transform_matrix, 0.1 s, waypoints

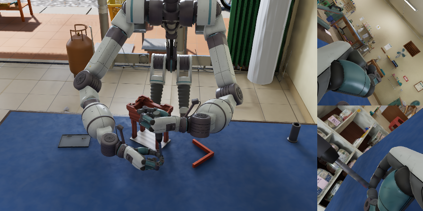R 824 10 841, -26 96 -15, 97 26 -2, 0, tips 24 49 132, 28 68 134, 9 55 85. L 796 -92 1053, -51 -86 4, -86 50 -7, 0, tips 46 -80 126, 30 -52 80, 8 -50 80. Base. Camera 1868 71 1803, -83 -7 -55, -8 100 0
right matrix: -0.018 0.966 -0.257 0.824 0.148 0.257 0.955 0.010 0.989 -0.021 -0.148 0.841; gripper: 0.000; thumb: 0.024 0.049 0.132; index: 0.028 0.068 0.134; middle: 0.009 0.055 0.085
left matrix: -0.045 -0.860 -0.508 0.796 0.068 0.505 -0.861 -0.092 0.997 -0.074 0.036 1.053; gripper: 0.000; thumb: 0.046 -0.080 0.126; index: 0.030 -0.052 0.080; middle: 0.008 -0.050 0.080
base: 0.000 0.000 0.000

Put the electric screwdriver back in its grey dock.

right matrix: -0.018 0.966 -0.257 0.824 0.148 0.257 0.955 0.010 0.989 -0.020 -0.148 0.841; thumb: 0.025 0.056 0.130; index: 0.029 0.063 0.132; middle: 0.009 0.055 0.083
left matrix: -0.050 -0.859 -0.509 0.796 0.054 0.507 -0.860 -0.092 0.997 -0.070 0.021 1.054; thumb: 0.045 -0.083 0.124; index: 0.030 -0.052 0.079
